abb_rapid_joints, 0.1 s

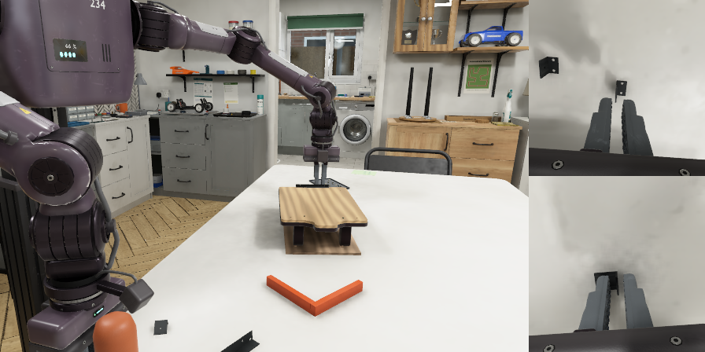R joints 83 44 -122 88 -53 -4 -61, 463 -264 22, 0 -1 -100, 25 -97 0, 13. L joints 80 76 -115 62 -58 13 21, 389 621 70, 0 0 -100, 86 51 0, 10. Torso joints 780. Base. Camera 859 -492 395, -51 83 -25, 85 52 1
T_ROB_R: MoveAbsJ [82.7,43.7,-122.2,87.7,-52.6,-3.9,-60.5], vmax, fine, tool0;
T_ROB_R: g_MoveTo 12.6;
T_ROB_L: MoveAbsJ [80.2,75.8,-114.9,62.1,-57.8,13.2,21.5], vmax, fine, tool0;
T_ROB_L: g_MoveTo 9.7;
Set_torso [780.3];
Set_base [0.0,0.0,0.0];

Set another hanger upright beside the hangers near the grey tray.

T_ROB_R: MoveAbsJ [82.1,43.4,-122.2,87.2,-52.1,-4.1,-60.7], vmax, fine, tool0;
T_ROB_L: g_MoveTo 9.8;
